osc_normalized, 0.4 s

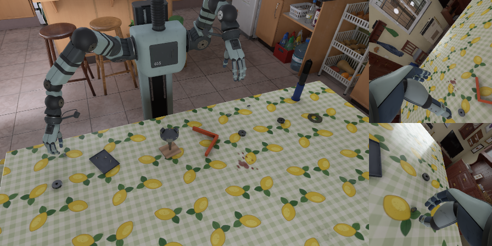R 410 -563 45, 0 0 -100, 87 -50 0, 22, tips 13 22 104, 19 57 105, 5 57 105, -8 34 55. L 550 137 361, 0 0 -100, -100 0 0, 81, tips 13 10 103, 18 -89 104, 3 -89 105, -11 -90 102. Base. Camera 1289 -321 882, -69 26 -68, 34 94 1

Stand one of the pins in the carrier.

[0.005, 0.022, -0.027, 0.000, 0.000, 0.000, 0.44, 0.000, 0.000, 0.000, 0.000, 0.000, 0.000, 0.000, 0.000, 0.000, 0.000, 0.000, 0.000, 0.000, 0.000, 0.000, 0.000, 0.000, 0.000, -1.00, 0.000, 0.000, 0.000, 0.000, 0.000, 0.000, 0.000, 0.000, 0.000, 0.000, 0.000, 0.000, 0.000, 0.000, 0.000]
